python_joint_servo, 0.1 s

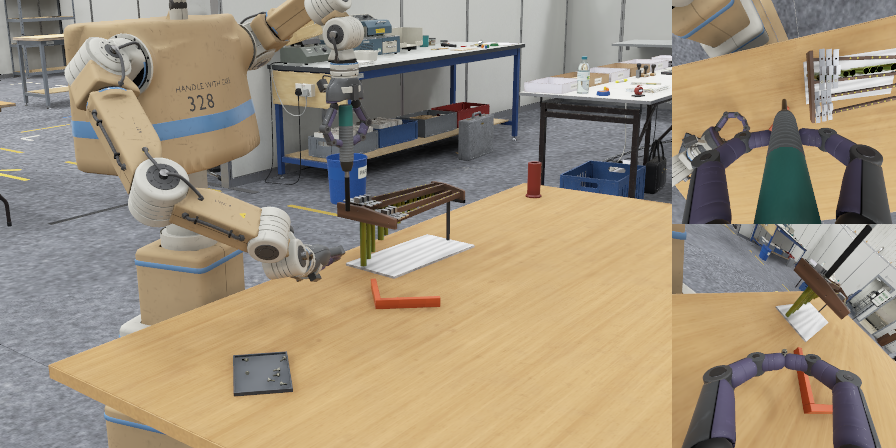R joints 44 27 -67 63 -51 34 69, 366 -49 87, -10 93 -34, 80 28 53, 0, tips 0 -6 130, 0 7 130. L joints 125 7 -110 103 -67 30 71, 353 94 302, 0 0 -100, 42 91 0, 24, tips 0 22 130, 0 -19 130. Torso joints 542. Base. Camera 1088 -1554 640, -40 87 -27, 91 41 -3
right.servo_j([0.768, 0.474, -1.161, 1.096, -0.896, 0.594, 1.204])
right.gripper.move(0.000)
right.move_thumb(0.000, -0.006, 0.130)
right.move_index(0.000, 0.007, 0.130)
left.servo_j([2.182, 0.117, -1.917, 1.789, -1.171, 0.520, 1.241])
left.gripper.move(0.024)
left.move_thumb(0.000, 0.022, 0.130)
left.move_index(0.000, -0.019, 0.130)
torso.move(0.542)
base.move(0.000, 0.000, 0.000)

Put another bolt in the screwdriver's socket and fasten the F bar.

right.servo_j([0.662, 0.447, -1.059, 1.135, -0.838, 0.556, 1.294])
right.move_thumb(0.000, -0.002, 0.127)
right.move_index(0.000, -0.003, 0.124)
left.servo_j([2.184, 0.115, -1.917, 1.788, -1.173, 0.523, 1.240])
left.gripper.move(0.009)
left.move_thumb(0.000, 0.008, 0.123)
left.move_index(0.000, 0.002, 0.118)
